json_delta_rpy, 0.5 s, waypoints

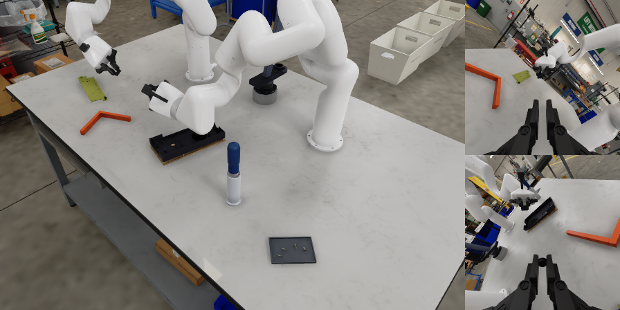R 420 -411 143, 0 94 -34, 71 -24 -66, 11. L 430 -151 160, 0 -100 0, -71 0 71, 11. Camera 1011 800 818, -54 -52 -66, -70 72 0

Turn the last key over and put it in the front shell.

{"right": {"position": {"x": 10.4, "y": 140.8, "z": 14.1}, "rotation": {"roll": 17.4, "pitch": -0.3, "yaw": -0.1}, "grip": 0.00}, "left": {"position": {"x": -0.2, "y": -0.1, "z": 0.0}, "rotation": {"roll": 0.1, "pitch": 0.0, "yaw": 0.1}}}
